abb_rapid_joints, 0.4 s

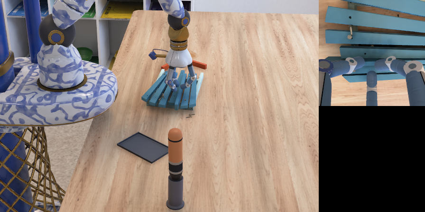R joints -10 34 15 119 -18 29 -16, 429 156 65, 1 0 -100, 57 82 1, 18, tips 0 -23 141, 12 7 138, -12 7 138. Torso joints 521. Base. Camera 485 -1508 903, -6 87 -48, 100 7 0
MoveAbsJ [-10.0,33.8,15.5,119.1,-18.4,28.6,-15.8], vmax, fine, tool0;
g_MoveTo 17.7;
Set_thumb [0.0,-22.5,141.0];
Set_index [12.4,6.9,138.3];
Set_middle [-12.1,6.8,138.2];
Set_torso [520.8];
Set_base [0.0,0.0,0.0];

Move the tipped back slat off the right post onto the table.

MoveAbsJ [-10.9,35.2,14.4,119.3,-19.2,26.8,-15.0], vmax, fine, tool0;
g_MoveTo 45.4;
Set_thumb [0.0,-30.8,146.3];
Set_index [26.7,15.5,146.3];
Set_middle [-26.6,15.4,146.5];
Set_base [0.1,-0.1,0.0];
